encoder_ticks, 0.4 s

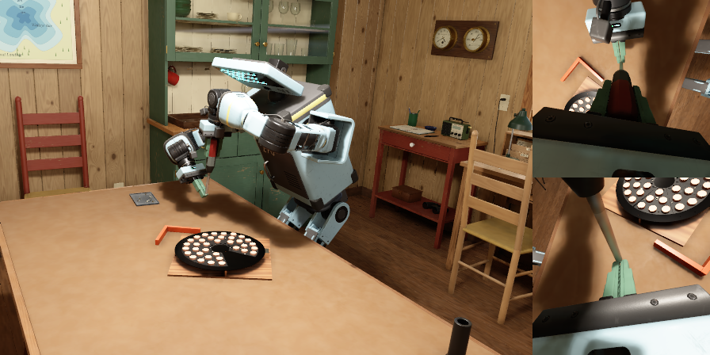R joints 86 32 -67 105 -84 64 -45, 437 7 112, -19 72 -67, 97 26 0, 1. L joints 127 27 -78 111 -78 92 -9, 427 47 282, 4 -16 -99, -100 8 -5, 32. Torso joints 389. Base. Camera 1220 1587 719, -54 -79 -29, -84 54 6
3024,2416,1282,3244,1097,2775,1539,1,3496,2355,1165,3315,1159,3100,1950,32,389,0,0,2048

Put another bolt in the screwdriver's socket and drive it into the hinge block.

3023,2416,1282,3244,1098,2774,1539,0,3496,2356,1167,3315,1161,3099,1950,0,389,0,0,2048
